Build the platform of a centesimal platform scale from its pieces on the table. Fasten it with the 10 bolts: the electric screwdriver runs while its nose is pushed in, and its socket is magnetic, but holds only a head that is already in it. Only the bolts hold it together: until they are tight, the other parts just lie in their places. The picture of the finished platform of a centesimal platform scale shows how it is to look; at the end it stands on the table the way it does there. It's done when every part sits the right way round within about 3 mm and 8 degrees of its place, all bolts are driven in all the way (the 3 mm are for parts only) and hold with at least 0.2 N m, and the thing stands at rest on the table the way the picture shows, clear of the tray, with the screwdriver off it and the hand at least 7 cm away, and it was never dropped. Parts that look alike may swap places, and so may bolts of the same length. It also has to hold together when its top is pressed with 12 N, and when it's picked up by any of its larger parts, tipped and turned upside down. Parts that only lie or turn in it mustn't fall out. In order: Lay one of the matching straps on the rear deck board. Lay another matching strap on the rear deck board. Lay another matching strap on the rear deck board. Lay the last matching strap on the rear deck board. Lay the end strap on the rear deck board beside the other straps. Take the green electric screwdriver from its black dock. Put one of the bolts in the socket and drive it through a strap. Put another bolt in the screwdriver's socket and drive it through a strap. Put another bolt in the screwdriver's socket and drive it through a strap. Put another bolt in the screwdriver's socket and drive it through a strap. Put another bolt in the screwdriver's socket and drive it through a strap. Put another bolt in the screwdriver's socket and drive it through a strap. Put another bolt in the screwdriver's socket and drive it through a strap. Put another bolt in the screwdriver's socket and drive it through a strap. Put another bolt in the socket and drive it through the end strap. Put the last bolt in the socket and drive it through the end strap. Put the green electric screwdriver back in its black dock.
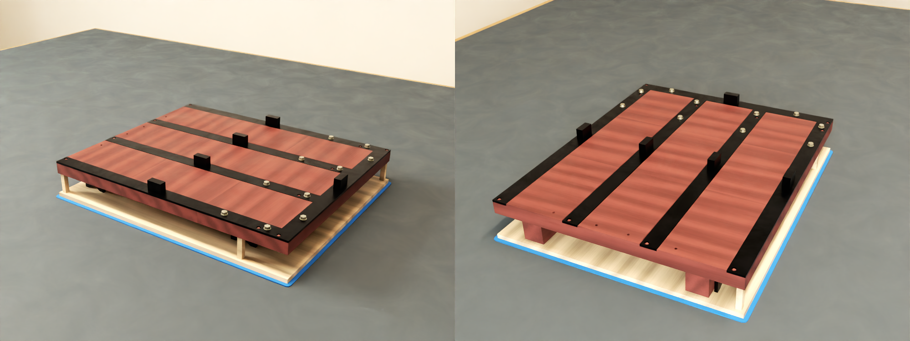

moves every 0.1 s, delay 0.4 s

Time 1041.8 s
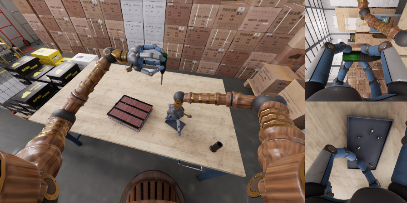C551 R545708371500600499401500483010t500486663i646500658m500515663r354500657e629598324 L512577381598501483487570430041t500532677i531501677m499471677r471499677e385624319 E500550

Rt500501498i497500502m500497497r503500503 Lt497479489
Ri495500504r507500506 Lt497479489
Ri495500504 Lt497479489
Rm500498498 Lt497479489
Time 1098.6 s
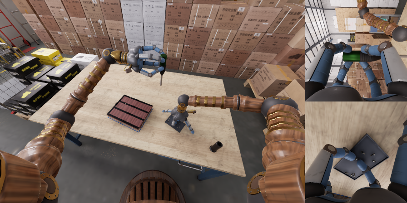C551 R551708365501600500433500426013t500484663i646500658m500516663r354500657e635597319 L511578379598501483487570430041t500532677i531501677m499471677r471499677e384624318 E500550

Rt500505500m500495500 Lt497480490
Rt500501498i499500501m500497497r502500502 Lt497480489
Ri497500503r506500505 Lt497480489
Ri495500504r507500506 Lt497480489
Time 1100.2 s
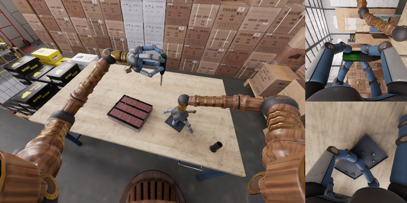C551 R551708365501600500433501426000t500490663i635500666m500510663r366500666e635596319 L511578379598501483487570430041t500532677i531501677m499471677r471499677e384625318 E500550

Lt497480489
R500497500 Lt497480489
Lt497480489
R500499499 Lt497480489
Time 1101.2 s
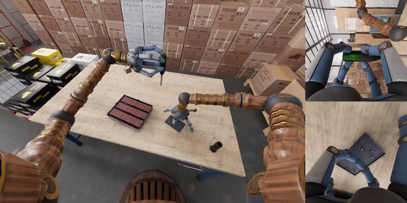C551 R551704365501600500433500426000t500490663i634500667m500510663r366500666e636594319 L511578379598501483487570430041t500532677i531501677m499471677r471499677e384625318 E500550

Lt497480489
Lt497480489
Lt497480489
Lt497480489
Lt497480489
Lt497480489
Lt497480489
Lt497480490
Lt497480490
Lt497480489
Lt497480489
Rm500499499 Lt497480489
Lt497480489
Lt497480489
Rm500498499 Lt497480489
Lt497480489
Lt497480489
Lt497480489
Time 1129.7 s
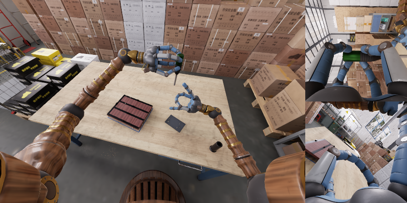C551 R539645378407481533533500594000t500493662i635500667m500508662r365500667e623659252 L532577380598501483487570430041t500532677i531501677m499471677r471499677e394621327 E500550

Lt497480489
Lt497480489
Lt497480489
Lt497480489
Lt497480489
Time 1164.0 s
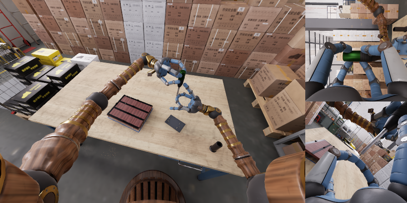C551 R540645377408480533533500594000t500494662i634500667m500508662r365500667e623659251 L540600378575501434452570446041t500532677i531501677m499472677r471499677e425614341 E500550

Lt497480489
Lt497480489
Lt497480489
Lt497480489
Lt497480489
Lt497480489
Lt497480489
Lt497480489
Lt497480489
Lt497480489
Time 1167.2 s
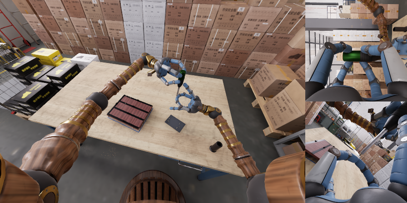C551 R540645377408480533533500594000t500494662i634500667m500508662r365500667e623659251 L540600378575501434452570446041t500532677i531501677m499472677r471499677e425614341 E500550

Lt497480489
Lt497480489
Lt497480489
Lt497480489
Lt497480489
R504501496501500499500t500504497m500493495 L493498500500499500500t497480489
R514503493502501497500t500509492i497500502m500485488r503500502 L484497504500497500500t497480489
R518506491507502492500t500514487i494500504m500478480r506500504 L472500507500495500500t497480490
R516509489516502485500i492500505r508500505e511493493 L462507509500493500500t497480490
R510511489521502480500t500510491i492500505m500484486r508500505 L456513511500491500500t497480489
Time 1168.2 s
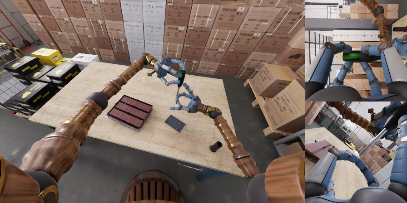C551 R540645377408481533533500594000t500494662i634500667m500508662r365500667e623659251 L540600378575501434452570446041t500532677i531501677m499472677r471499677e424615340 E500550

R505511492523502478500t500512489i492500505m500481482r508500505 L454516511500491500500t497479489e468515483
R502511494524500477500t500513489i492500504m500480482r508500504 L455517510500491499500t497479489
R501511495523498477500m500480481r506500503e512489503 L456517510500491500500t497480489e473512482
R500511495523497477500t500510491i495500503m500484486r506500503 L456517510500492500500t497480489
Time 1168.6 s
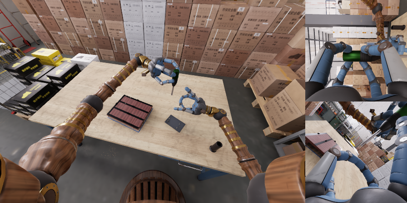C551 R547649374406488533535484592000t500495661i629500670m500506660r371500670e625658247 L529601382580501440456570443041t500532677i531502677m499472677r471499677e416618337 E500550

R500511493523496477500t500512489i495500502m500480482r505500502 L454517510501492500500t497480489
R501511493522494477500t500513488i496500501m500480481e514489504 L454517511500491500500t497480489e477510482
R500510494522493477500i499500500m500479481 L454517511500491500500t497480489
R499510495522491477500t500511490i505500498m500481484r497500499 L455518511500491500500t497480489
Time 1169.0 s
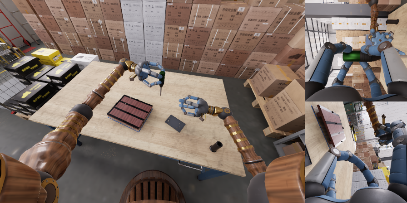C551 R549655372406508533523442578000t500495661i620500675m500506661r380500675e630655245 L510609387588500452466570437041t500532677i531501677m499472677r471499677e402626328 E500550

R500511496522490478500t500504495i514500493m500491492r485500492e515485510 L457518510500491500500t497480490e484507484
R501511496521488478500t500496500i521500487m500502499r479500488 L457518510500491500500t497480490
R501511495520487478500t500493502i521500486m500506502r479500487 L456518510500491501500t497480489
R500511494519486479500i516500489m500507503r482500487 L456518510500491501500t497480489e487503487
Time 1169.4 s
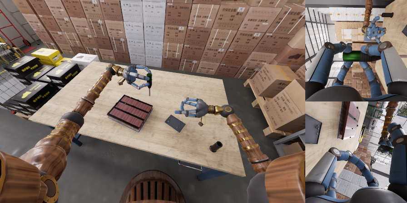C551 R549662369410531532487413548000t500495661i616500677m500506661r385500677e636649246 L488618394594500467476570433041t500532677i531501677m499472677r471499677e390632316 E500550

R500512494519485479500i511500492r489500491 L457517510500491500500t497479489
R499512494518483479500 L457518511500491500500t497480489
R500511494517482479500 L457518511500491500500t497480489e490499493
R500510494517481479500t500499500 L456517511500491500500t497480489
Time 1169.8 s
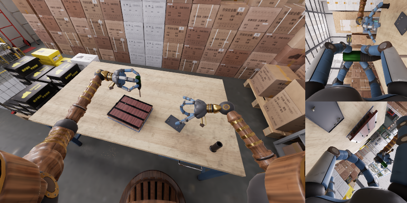C551 R550668368418550529452413513000t500490662i638500664m500509661r362500665e642643249 L468627399598501481486570430041t500532677i531501677m499472677r471499677e383635308 E500550

R499511494516480480500i502500498 L455517511500491501500t497480489
R499512494514478481500 L456518511500491501500t497480490
R500511495513477481500e512474529 L458518511500491500500t497480490e493495498
R501511495512477481500t500499500i503500497m500501500 L466522508500491500500t497480489
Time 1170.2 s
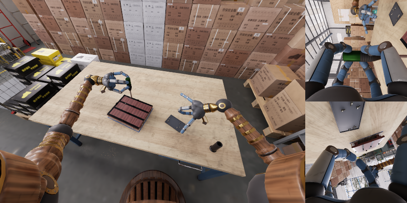C551 R551674365430567525429435474005t500488663i644500659m500512663r355500658e648635256 L449635405600500495496570428041t500532677i531501677m499472677r471499677e379636303 E500550

R500511494511476481500 L477524504500492501500t497480489
R500511494510475482500 L487523500500494501500t497480489
R500512494509474483500 L495518499500496500500t497480489
R499512495507473483500t500499500m500501500 L499511499500497500500t497480489
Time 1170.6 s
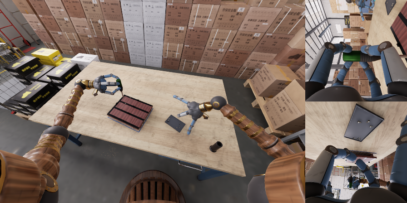C551 R551679363442579520428462441006t500487663i644500660m500512663r354500658e652628264 L432643410600500507505569428041t500532677i531501677m499472677r471499677e377636302 E500550

R499511495506473484500 Lt497480489
R500512495505473484500 L500499498t497480489
R500512495504472484500 Lt497480490
R499512496502471485500 Lt497480490
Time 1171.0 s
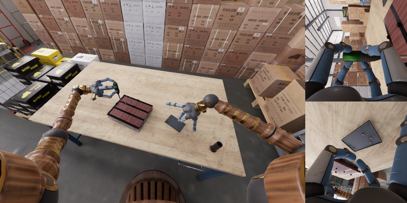C551 R552685361459590515451492413008t500486663i644500660m500513663r354500658e655617277 L425653412599500516511570429041t500532677i531501677m499472677r471499677e377639299 E500550

R499513498500472486500 Lt497480489
R500512499499474487500 Lt497480489
R500510499499477489500 Lt497479489
R500507499499482492500 Lt497480489
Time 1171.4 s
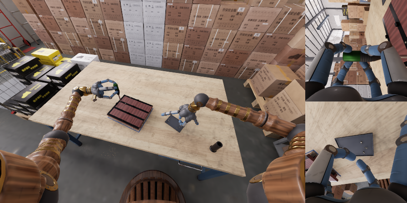C551 R553691359477597508493507401009t500485663i643500660m500514663r354500658e652606293 L425655412598501517512569429041t500532677i531501677m499472677r471499677e378640298 E500550

R500505498498487495500 Lt497480489
R500503498499493497500 Lt497480489
R500501499 Lt497480489
R501499499500500500500 Lt497480489
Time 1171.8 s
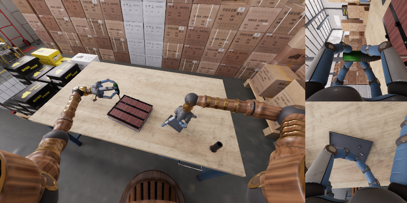C551 R553697359495600502534504406009t500485663i643500660m500514663r354500658e645597308 L425655412598501517512569429041t500532677i531501677m499472677r471499677e378640297 E500550

R501499499500500500500 Lt497480489
Lt497480489
Lt497480489
Lt497480489
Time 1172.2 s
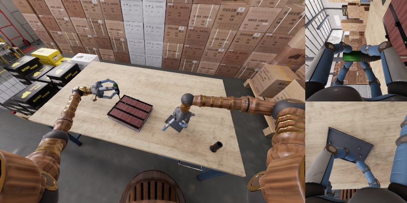C551 R553699358500600500546500411009t500485663i643500660m500514663r354500658e642595313 L425655412598501517512569429041t500532677i531501677m499472677r471499677e378640297 E500550

Lt497480490
Lt497480490
Lt497480489
Lt497480489
Lt497479489
Lt497479489
Lt497480489
Lt497480489
Lt497480489
Lt497480489
Lt497480489
Lt497480489
Lt497480489
Lt497480489
Lt497480489
Lt497480489
Lt497480489
Lt497480489
Lt497480489
Lt497480489
Lt497480489
Lt497480489
Lt497480489
Lt497480489
Lt497480489
Lt497480489
Lt497480489
Lt497480489
Lt497480489
Lt497480489
Lt497480489
Lt497480490
Lt497480490
Lt497480489
Lt497480489
Lt497479489
Lt497480489
Lt497480489
Lt497480489
Lt497480489
Lt497480489
R502506501 Lt497480489
R505513503 Lt497480489
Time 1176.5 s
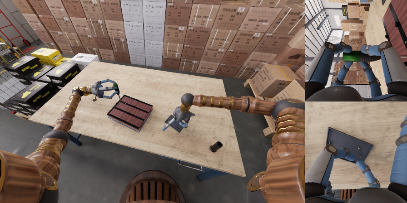C551 R553699358500600500546500411009t500485663i643500660m500514663r354500658e642595313 L425655412598501517512569429041t500532677i531501677m499472677r471499677e378640297 E500550

R505517503 Lt497480489
R505518502 Lt497480489
R503515500 Lt497480489
R502510499 Lt497480489
R501507499 Lt497480489
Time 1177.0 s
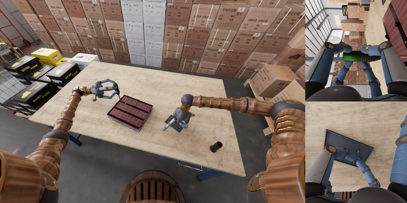C551 R554703360500600500546500411009t500485663i643500660m500514663r354500658e641597313 L425655412598501517512569429041t500532677i531501677m499472677r471499677e378640297 E500550

R501505499 Lt497480489
R500504499500499500500 Lt497480489
Lt497480489
Rt500499502m499502502 Lt497480489
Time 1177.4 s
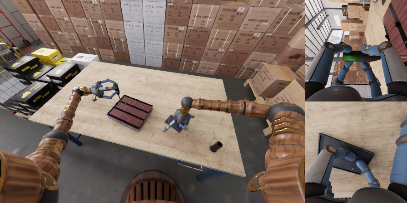C551 R555709360500600500546500411009t500485663i643500660m500514663r354500658e640600312 L425655412598501517512569429041t500532677i531501677m499472677r471499677e378640297 E500550

Rt500500502i503500498m499501502 Lt497480489
Rt500503502m500497502 Lt497480489
R501503498 L501498499t497480489
Rt500503501m500497501 Lt497480489
Rt500503501m500497501 Lt497480489
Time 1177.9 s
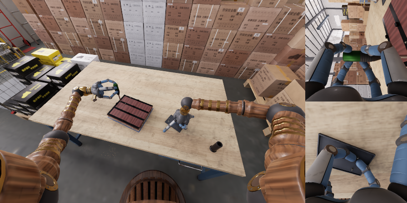C551 R555709360500600500547500412007t500487661i643500660m500513661r354500658e640601313 L425655412598501517512569429041t500532677i531501677m499472677r471499677e378640298 E500550

Rt500503502m500497502 Lt497480489
Rt500498501m500501501 Lt497480489
Rt500499500i497500503m500500499r503500503 Lt497480489
Ri494500505r506500505 Lt497480490
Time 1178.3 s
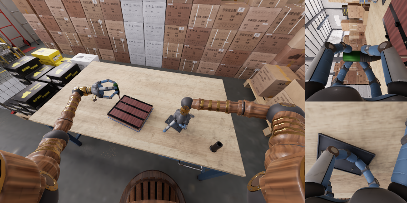C551 R555709360500600500547500412000t500491661i646500658m500509661r354500658e640601313 L425655412598501517512569429041t500532677i531501677m499472677r471499677e378640298 E500550

Ri492500506m500500501r507500506 Lt497480490
Ri494500505r504500503 Lt497480489
Ri495500504r505500503 Lt497480489
Ri496500503r504500503 Lt497479489
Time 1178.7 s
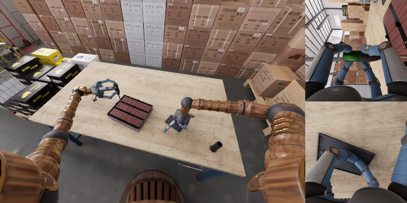C551 R555709360500600500547500412000t500492661i646500658m500508661r355500658e640601313 L425655412598501517512569429041t500532677i531501677m499472677r471499677e378640298 E500550

Rr504500503 Lt497480489
Lt497480489
R501501499i497500502 Lt497480489
R501500499 Lt497480489
R501499499 Lt497480489
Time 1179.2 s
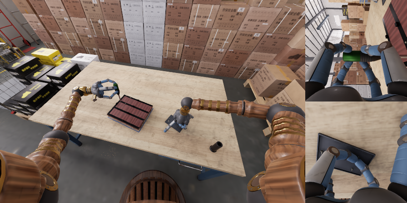C551 R555709360500600500547500412000t500492661i637500665m500508661r363500664e640601313 L425655412598501517512569429041t500532677i531501677m499472677r471499677e378640298 E500550

R501497498 Lt497480489
R501495498 Lt497480489
R500494499m500499499 Lt497480489
R500493500 Lt497480489
R501493499t500501500 Lt497480489
R501494499 Lt497480489
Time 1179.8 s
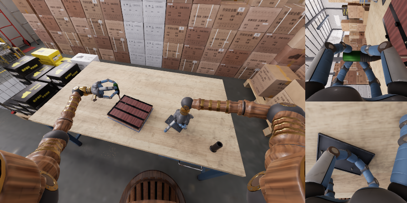C551 R555709360500600500547500412000t500492662i636500666m500508662r364500666e640600312 L425655412598501517512569429041t500532677i531501677m499472677r471499677e378640297 E500550

R500500499 Lt497480489
Lt497480489
Lt497480489
Lt497480489
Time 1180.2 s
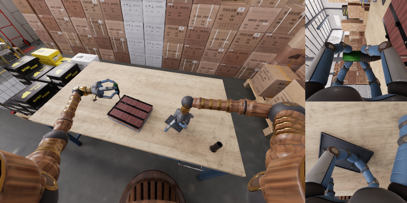C551 R556706360500600500547500412000t500492662i635500666m500507661r365500666e641599312 L425655412598501517512569429041t500532677i531501677m499472677r471499677e378640297 E500550

Lt497480489
Lt497480489
Lt497480489
Lt497480489
Lt497480489
Lt497480489
Lt497480489
Lt497480489
Lt497480489
Lt497480489
Lt497480489
Lt497480490
Lt497480490
Lt497480489
Rm500498499 Lt497480489
R499495499t500505496i499500501m500492494r501500501 Lt497480489
R497490498t500509493i497500502m500487489r503500502 Lt497480489
R496486497t500506495i500500501m500491492r501500500 Lt497480489
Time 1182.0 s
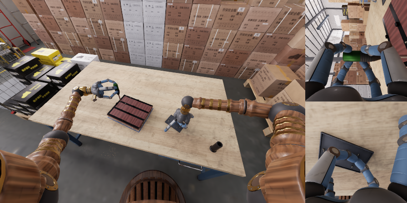C551 R555706360500600500547500412000t500492662i635500666m500507661r365500666e641599312 L425655412598501517512569429041t500532677i531501677m499472677r471499677e378640297 E500550

R495485497t500501499i507500495m500498498r494500495 Lt497480489
R496488498t500492502i512500491m500507502r487500490 Lt497480489
R498492498t500491503i506500495m500509503r489500492 Lt497480489
R499495498t500493502i505500496r493500494 Lt497480489
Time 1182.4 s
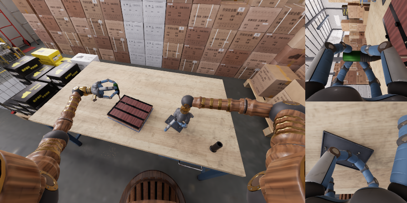C551 R554704359500600500546500411000t500494660i633500667m500506660r367500668e641598313 L425655412598501517512569429041t500532677i531501677m499472677r471499677e378640297 E500550

Ri505500496 Lt497480489
Rr499500499 Lt497480489
Lt497480489
Ri503500497 Lt497480489
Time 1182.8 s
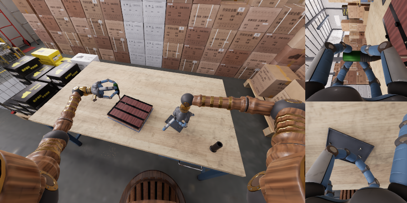C551 R553699359500600500547500412007t500486663i641500662m500512662r355500659e641596313 L425655412598501517512569429041t500532677i531501677m499472677r471499677e378640297 E500550

Lt497480489
Ri503500497 Lt497480489
Ri504500496 Lt497480489
Ri504500496 Lt497480489
Lt497480489
Ri504500496 Lt497480489
Ri503500497 Lt497480489
Lt497480489
Lt497480489
Lt497480490
Ri503500497 Lt497480490
Lt497480489
Lt497480489m519531480
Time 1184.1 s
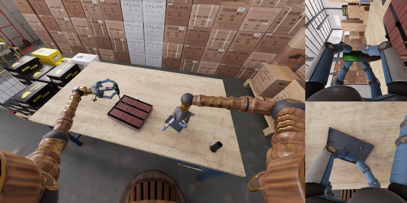C551 R553699359500600500547500412010t500485663i642500661m500515663r354500657e641596314 L425655412598501517512569429041t500532677i531501677m499472677r471499677e378640297 E500550

Ri503500497 Lt497480489
Lt497480489
Ri503500497 Lt497480489
Ri503500497 Lt497480489
Ri503500497 Lt497480490
Ri503500497 Lt497480490
Ri503500497 Lt497480489
Lt497480489
Ri505500496 Lt497480489
Lt497480489
Ri505500496 Lt497480489
Ri505500496 Lt497480489
Ri504500496 Lt497480490
Lt497480490
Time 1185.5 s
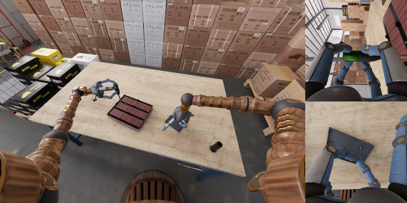C551 R553699359500600500547500412010t500485663i637500665m500515663r354500657e641596314 L425655412598501517512569429041t500532677i531501677m499472677r471499677e378640297 E500550

Ri504500496 Lt497480489
Lt497480489
Lt497480489
Lt497480489
Lt497480489
Lt497480489
Lt497480490
Lt497480490
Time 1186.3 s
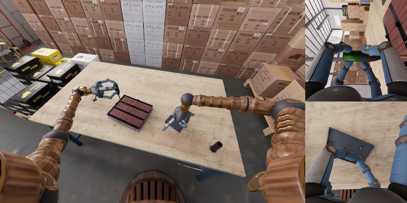C551 R553699359500600500547500412010t500485663i642500661m500515663r354500657e641596314 L425655412598501517512569429041t500532677i531501677m499472677r471499677e378640297 E500550

Lt497480489
Lt497480489
Lt497480489
Lt497480489
Lt497480489
Lt497480489
Lt497480489
R501500499500501500500 Lt497480490
R504506501500503500500 Lt497480490
R507513503501505500500 Lt497480489
R508517503501506500500 Lt497480489
R508517503500506500500 Lt497480489
R504514501500504500500 Lt497480489
R502509500 Lt497480489
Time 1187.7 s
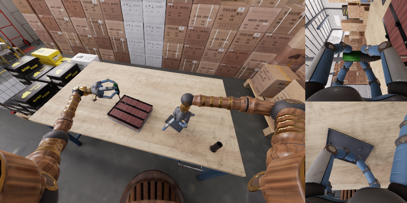C551 R554701359500600500544500410011t500485663i643500661m500515663r354500657e641598313 L425655412598501517512569429041t500532677i531501677m499472677r471499677e378640297 E500550

R500506500 Lt497480489
R500505500 Lt497480489
Lt497480490
Lt497480490
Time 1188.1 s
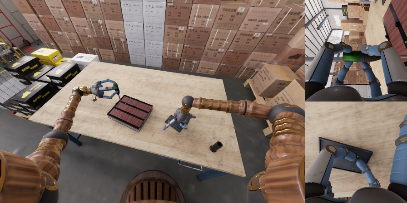C551 R556707361500600500537500407011t500485663i643500661m500515663r354500657e641601311 L425655412598501517512569429041t500532677i531501677m499472677r471499677e378640297 E500550

Lt497480489
Rt500501501i503500497m500499501 Lt497480489
Rt500504501m500496501 Lt497480489
Lt497480489
